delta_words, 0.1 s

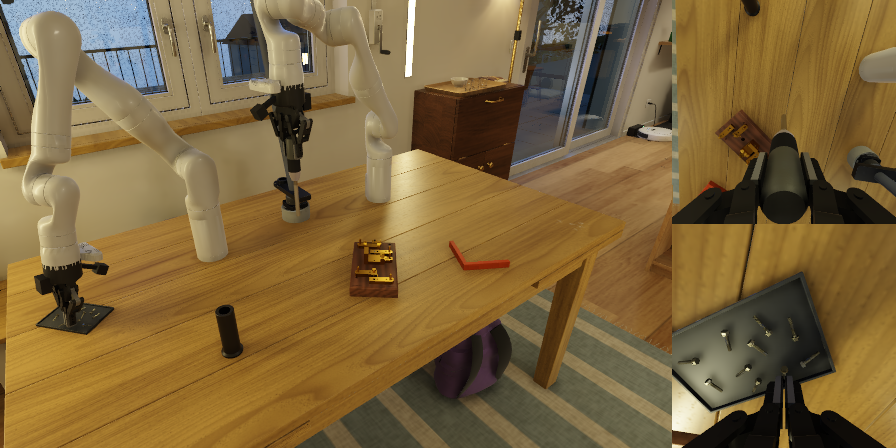R -655 651 772, -11 98 -17, 80 -2 -60, 2. L -113 311 958, 0 100 0, -70 0 72, 31. Camera 687, -1 48 88, 100 3 0

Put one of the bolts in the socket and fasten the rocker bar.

R right 1 up 19 tipaway 4 tipright 2 close 2 L up 1 close 31
